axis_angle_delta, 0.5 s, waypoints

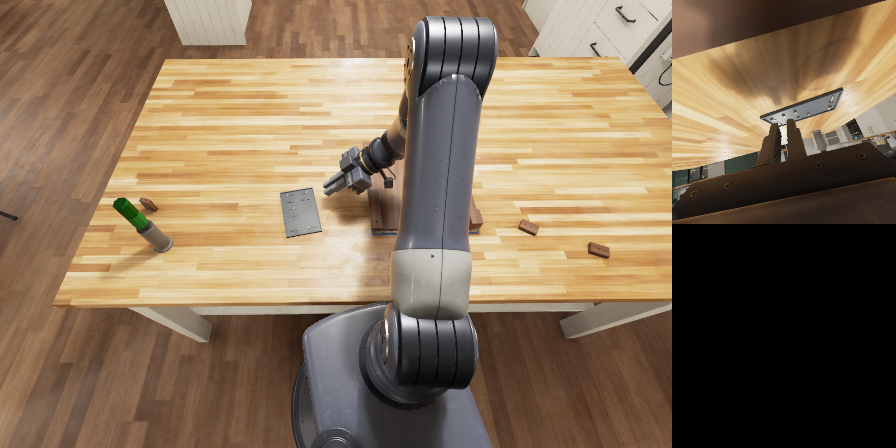R 514 46 810, 6 75 -66, -99 10 2, 11. Base. Camera 8 138 1480, 50 -11 -86, -22 -98 0

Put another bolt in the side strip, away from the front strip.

position: 0.7 5.3 -2.7; rotation: 0.78 -0.30 0.55 4.0
base: 0.0 0.0 0.0
